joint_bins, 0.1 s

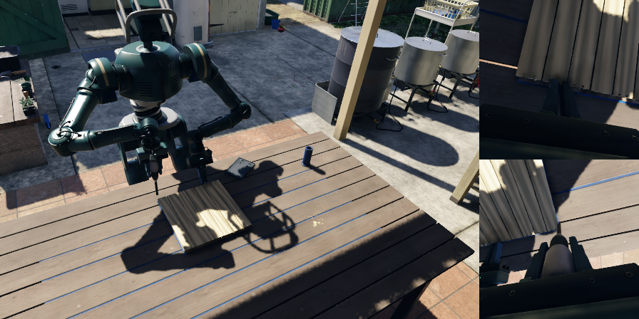R joints 65 43 -71 117 74 -99 74, 393 -154 195, 1 0 -100, -7 -100 0, 34. L joints 32 34 -80 117 7 -82 78, 371 80 36, 52 -5 -85, -7 -100 2, 6. Torso joints 440. Base. Camera 1442 -494 1104, -64 46 -61, 54 84 6

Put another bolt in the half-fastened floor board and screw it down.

128 128 128 128 128 128 128 56 128 128 128 128 128 128 128 1 128 128 128 128
